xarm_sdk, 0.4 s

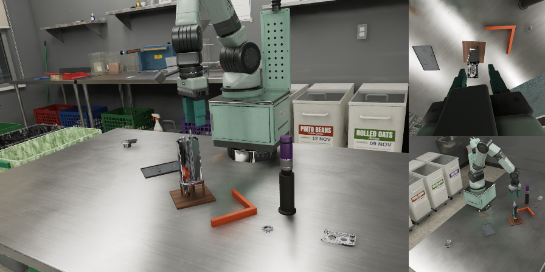R 388 -3 245, 1 0 -100, 49 87 1, 51. Camera 1164 505 480, -81 -50 -29, -50 86 -9
arm.set_servo_cartesian([388.1, -2.6, 245.4, 179.6, 0.5, 150.5])
arm.set_gripper_position(465)

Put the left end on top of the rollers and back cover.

arm.set_servo_cartesian([426.9, 62.7, 247.2, 179.6, 0.6, 138.7])
arm.set_gripper_position(509)
